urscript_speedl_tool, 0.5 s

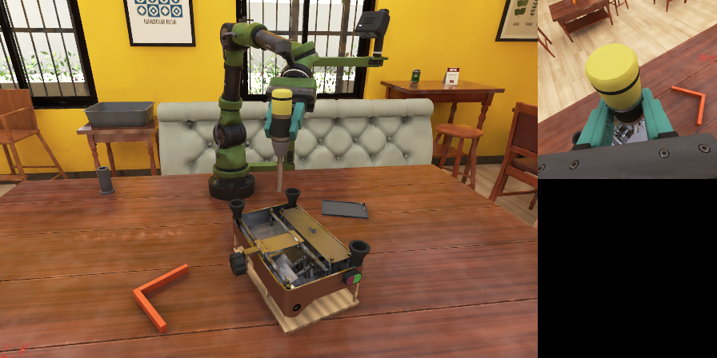R 25 170 596, -24 56 -79, -96 0 29, 38. Camera 535, 0 42 91, 100 -1 0

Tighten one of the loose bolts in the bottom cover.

speedl(in_tool([-0.072, -0.177, 0.119, 0.50, 0.00, -0.34]), a=5)
rq_move(180)
